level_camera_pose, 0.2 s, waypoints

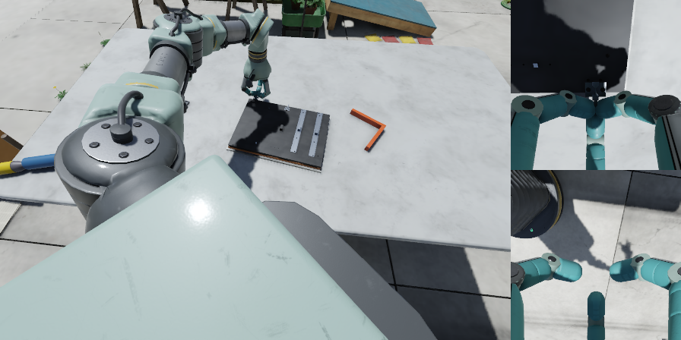R 496 345 -100, 0 100 -1, 87 0 -49, 30, tips 0 -23 133, 20 12 133, -20 12 132. L 6 573 681, 0 100 0, -98 0 -22, 0, tips 0 8 132, 7 -5 132, -5 -3 132. Base. Head 50 59. Camera 1374, 0 85 52, 100 0 0
R624586225500600499587500451030t500500500i500500500m500500500 L501643420500600500402500478000t500500500i500500500m500500500 B500500500 E500500

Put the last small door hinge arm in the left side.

L502645420500600500403500477000t500497498i496504496m502502498
